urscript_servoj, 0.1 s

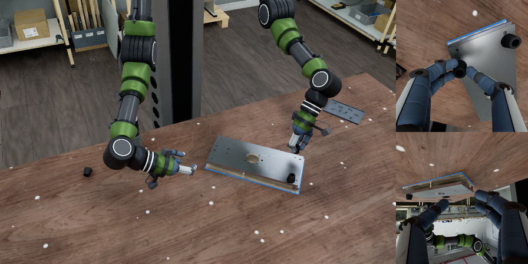R joints 41 25 51 65 -90 137, 506 -362 867, -16 80 -59, -97 -23 -5, 43, tips 0 -31 146, 12 29 147, -12 29 147. L joints -16 35 48 39 -69 106, 650 -12 853, -1 -1 -100, 17 -99 0, 13, tips 0 14 145, 12 -15 146, -12 -18 146. Torso joints 700. Base. Camera 1125 -775 1683, -59 44 -68, 58 81 2
servoj([0.7080, 0.4326, 0.8858, 1.1264, -1.5719, 2.3854]) # right
rq_move(168) # right
set_thumb([0.000, -0.031, 0.146]) # right
set_index([0.012, 0.029, 0.147]) # right
set_middle([-0.012, 0.029, 0.147]) # right
servoj([-0.2788, 0.6093, 0.8403, 0.6844, -1.1990, 1.8468]) # left
rq_move(229) # left
set_thumb([0.000, 0.014, 0.145]) # left
set_index([0.012, -0.015, 0.146]) # left
set_middle([-0.012, -0.018, 0.146]) # left
set_torso([0.700])
set_base([0.000, 0.000, 0.0000])

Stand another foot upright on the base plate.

servoj([0.7982, 0.3893, 1.0230, 1.0004, -1.6476, 2.2566]) # right
rq_move(167) # right
set_index([0.012, 0.030, 0.146]) # right
set_middle([-0.012, 0.030, 0.146]) # right
servoj([-0.2763, 0.6151, 0.8084, 0.6837, -1.1746, 1.8247]) # left
rq_move(255) # left
set_thumb([0.000, 0.006, 0.142]) # left
set_index([0.012, -0.007, 0.143]) # left
set_middle([-0.012, -0.010, 0.144]) # left
set_base([0.000, 0.000, 0.0003])
